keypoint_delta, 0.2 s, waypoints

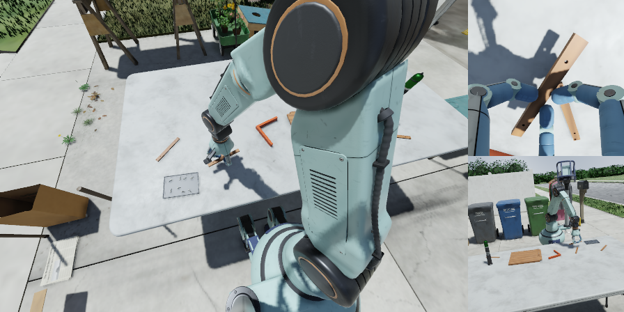R -48 605 318, 0 100 0, -49 0 87, 17, tips 0 -19 132, 13 8 131, -13 9 131. Base. Head -14 62. Camera 650, 0 88 47, 100 0 0

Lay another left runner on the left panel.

R515500503496500504503500498t500502500i500498499m501499499 E499499
